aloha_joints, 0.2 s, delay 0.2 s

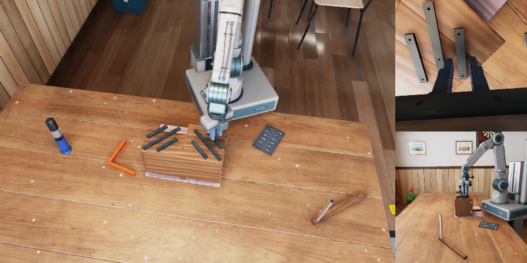R joints 14 2 -15 136 1 42 134, 336 -145 974, 0 1 -100, -30 96 1, 22. Torso joints 502. Base. Camera 996 -430 1937, -57 19 -80, 30 95 0
[0.240, 0.033, -0.254, 2.375, 0.024, 0.736, 2.334, 0.20, 0.502, 0.000, 0.000, 0.000]

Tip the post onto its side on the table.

[0.207, 0.068, -0.204, 2.244, 0.066, 0.783, 2.052, 0.20, 0.502, 0.000, 0.000, 0.000]
